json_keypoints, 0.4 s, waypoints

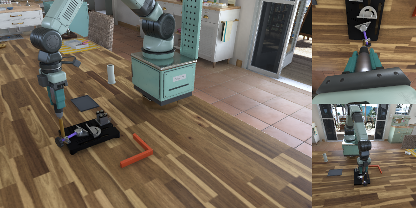R 525 85 187, 2 0 -100, -22 98 0, 34. Camera 705 935 613, -51 -71 -47, -81 58 1
{"arm": {"points": [523.0, 84.6, 306.6, 531.2, 58.8, 186.6, 519.4, 111.5, 186.6]}}

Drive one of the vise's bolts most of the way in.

{"arm": {"points": [522.6, 84.6, 302.2, 525.6, 75.6, 182.1, 521.3, 95.2, 182.2]}}
